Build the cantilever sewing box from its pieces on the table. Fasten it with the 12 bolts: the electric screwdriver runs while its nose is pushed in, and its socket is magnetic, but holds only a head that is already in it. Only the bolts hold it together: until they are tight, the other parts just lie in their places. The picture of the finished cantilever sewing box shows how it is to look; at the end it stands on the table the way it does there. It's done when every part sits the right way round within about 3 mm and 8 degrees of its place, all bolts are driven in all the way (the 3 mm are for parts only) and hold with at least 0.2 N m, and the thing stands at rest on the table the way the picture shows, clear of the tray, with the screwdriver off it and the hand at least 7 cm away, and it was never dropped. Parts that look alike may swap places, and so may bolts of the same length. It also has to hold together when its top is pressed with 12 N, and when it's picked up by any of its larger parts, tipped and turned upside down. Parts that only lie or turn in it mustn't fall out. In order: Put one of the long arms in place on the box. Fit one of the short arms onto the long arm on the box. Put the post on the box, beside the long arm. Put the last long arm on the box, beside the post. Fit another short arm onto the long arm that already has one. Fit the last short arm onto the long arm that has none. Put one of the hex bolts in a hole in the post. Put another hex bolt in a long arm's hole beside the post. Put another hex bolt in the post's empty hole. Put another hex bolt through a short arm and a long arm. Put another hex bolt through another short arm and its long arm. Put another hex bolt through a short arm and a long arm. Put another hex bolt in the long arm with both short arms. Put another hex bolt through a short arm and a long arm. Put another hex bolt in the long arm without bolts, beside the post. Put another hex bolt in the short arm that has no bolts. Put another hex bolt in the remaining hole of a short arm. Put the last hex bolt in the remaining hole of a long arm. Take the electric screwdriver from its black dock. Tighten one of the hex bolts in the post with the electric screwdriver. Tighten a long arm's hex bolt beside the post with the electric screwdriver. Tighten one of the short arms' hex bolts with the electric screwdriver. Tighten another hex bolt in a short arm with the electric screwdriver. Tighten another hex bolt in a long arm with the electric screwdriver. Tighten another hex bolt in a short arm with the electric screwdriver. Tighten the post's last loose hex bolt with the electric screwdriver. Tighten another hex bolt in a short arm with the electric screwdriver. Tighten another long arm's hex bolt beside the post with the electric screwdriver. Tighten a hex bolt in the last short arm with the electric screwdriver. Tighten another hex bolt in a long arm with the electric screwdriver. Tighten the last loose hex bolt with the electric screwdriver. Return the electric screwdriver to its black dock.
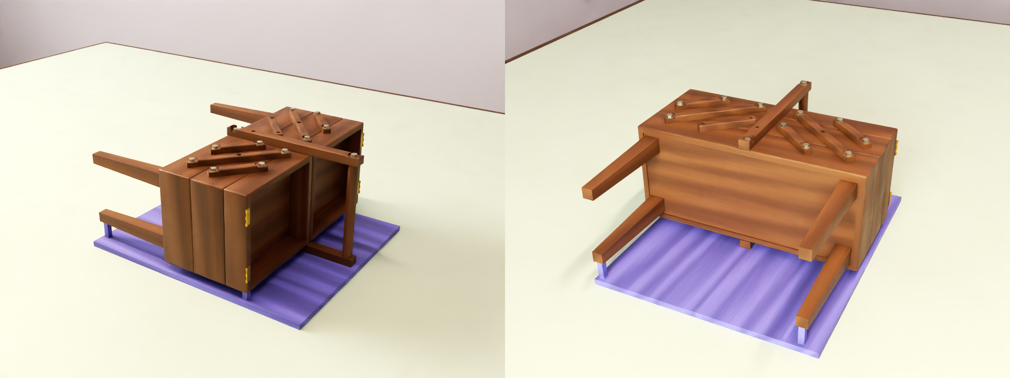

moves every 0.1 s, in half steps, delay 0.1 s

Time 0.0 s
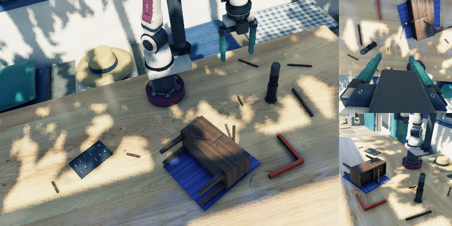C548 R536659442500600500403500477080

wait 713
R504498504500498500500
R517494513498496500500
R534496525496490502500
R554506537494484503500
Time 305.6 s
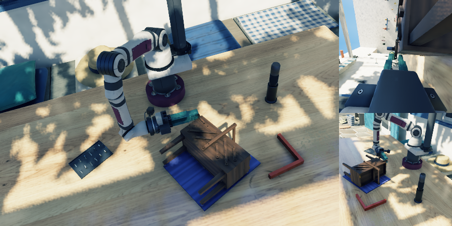C548 R500708429598500521499600501008

hold
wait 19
R500496500
R500480500498498502500
R500468496491494507500
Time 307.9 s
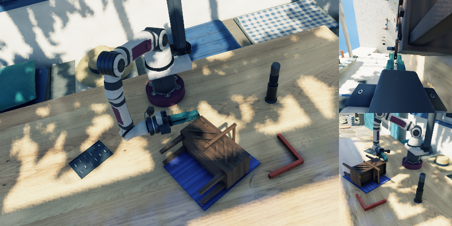C548 R500708430598500521499600501008

R497472492474486518500
R495482488460478528500
R495490484453474534500
R494496482451472537500
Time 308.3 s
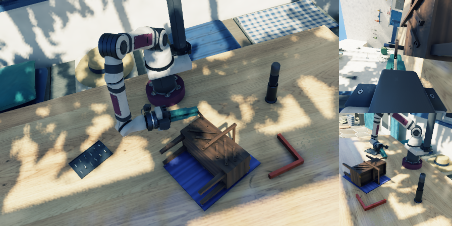C548 R500702428594518529487598483008

R496500480451472538500
R496500482453472538500
R495500484453472538500
R495502484451472538500
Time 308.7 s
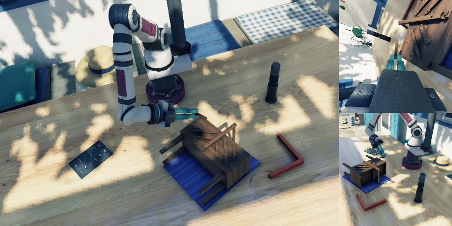C548 R499702425574558534468575441008

R494502482451472538500
R494502482453474540500
R495502484455474540500
R497502484455472540500
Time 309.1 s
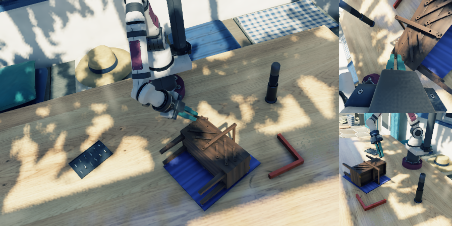C548 R498703422550583523466543416008

R497506484457474538500
R497508486465478531500
R497514492476486520500
R500516496485492511500
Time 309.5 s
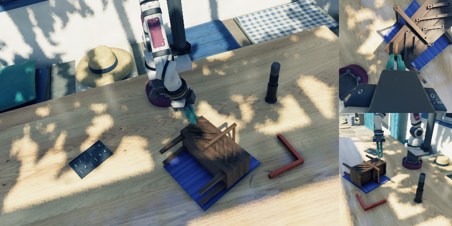C548 R497705419523597502476507403007

R500516498
R500514500498498502500
hold
hold
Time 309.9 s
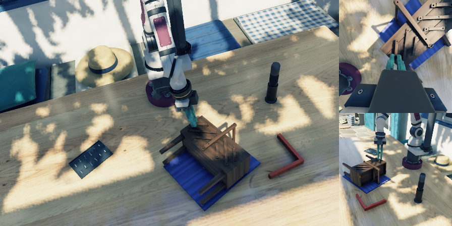C548 R496709418517598496480499402007

hold
hold
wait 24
R500502498
R500506498502502500500
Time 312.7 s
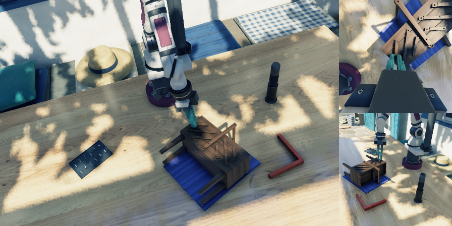C548 R496709418517598496480499402007

R500506500
R500504502500500500500
hold
R500502500
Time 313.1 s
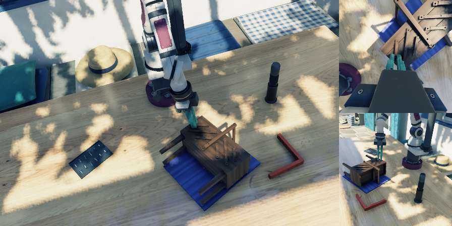C548 R497710418517598496480500402007

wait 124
R500502500500500500514
R500502500500500500509
hold
hold
hold
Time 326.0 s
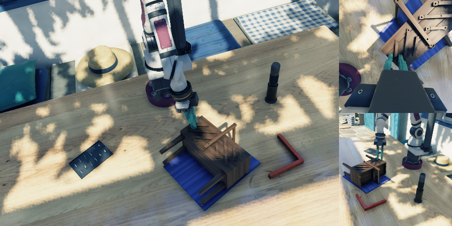C548 R497710418517598496480500402018

hold
R500490500
R498472498
R483468491500504500500
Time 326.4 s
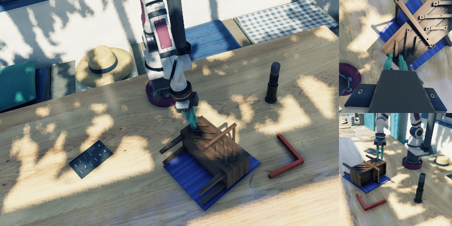C548 R496708418517598496480500402016

R450482480500512502500
R423500473500518504497
R407514468500520504507
R399522471501522506500
